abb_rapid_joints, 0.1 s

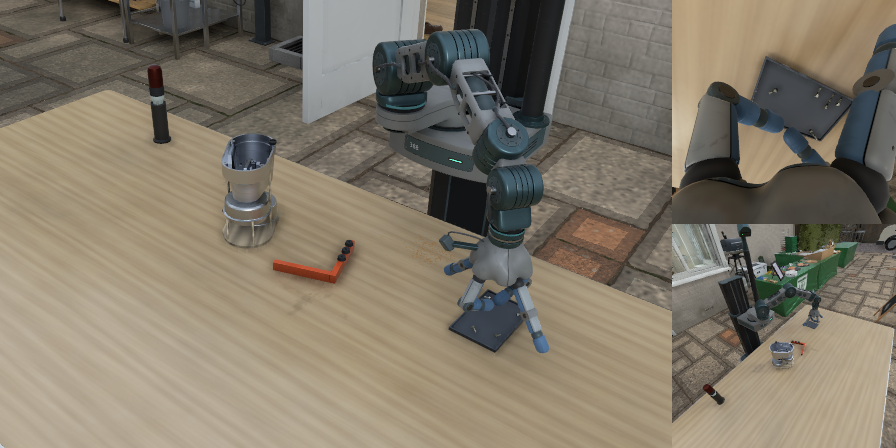R joints 12 -65 58 65 0 57 -104, 521 371 40, 0 0 -100, -93 37 0, 6, tips 0 -13 127, 124 0 138, 0 13 127, -124 0 139. Torso joints 565. Base. Camera 1530 742 888, -68 -49 -54, -60 80 3
MoveAbsJ [11.7,-65.0,58.0,64.6,-0.4,57.3,-104.4], vmax, fine, tool0;
g_MoveTo 6.3;
Set_thumb [0.0,-12.7,127.5];
Set_index [124.3,0.0,137.9];
Set_middle [0.0,12.5,127.2];
Set_ring [-123.6,0.0,138.5];
Set_torso [565.2];
Set_base [0.0,0.0,0.0];

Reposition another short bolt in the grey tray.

MoveAbsJ [9.8,-60.7,59.6,62.7,0.5,57.9,-94.1], vmax, fine, tool0;
g_MoveTo 6.7;
Set_thumb [0.0,-12.6,127.4];
Set_index [124.6,0.0,138.3];
Set_middle [0.0,12.6,127.1];
Set_ring [-123.6,0.0,137.5];
